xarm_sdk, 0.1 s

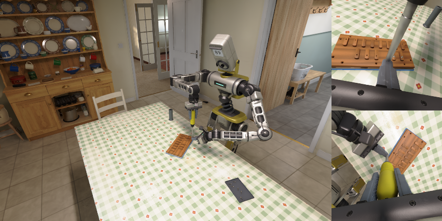R 398 33 279, 1 0 -100, 96 -27 1, 32. L 395 40 89, 26 -82 -51, -95 -31 1, 0. Base. Camera 1137 885 936, -46 -76 -47, -84 54 -5
right.set_servo_cartesian([398.4, 32.9, 278.6, 179.4, -0.3, 74.1])
right.set_gripper_position(249)
left.set_servo_cartesian([395.2, 40.0, 88.9, 178.9, -59.2, -71.0])
left.set_gripper_position(0)
base.move(0.0, 0.0, 0.0)

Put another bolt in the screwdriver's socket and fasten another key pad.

right.set_servo_cartesian([398.5, 33.0, 279.6, 179.3, -0.4, 74.1])
right.set_gripper_position(0)
left.set_servo_cartesian([395.0, 39.9, 89.3, 178.9, -59.3, -71.0])
base.move(-0.1, 0.0, 0.0)
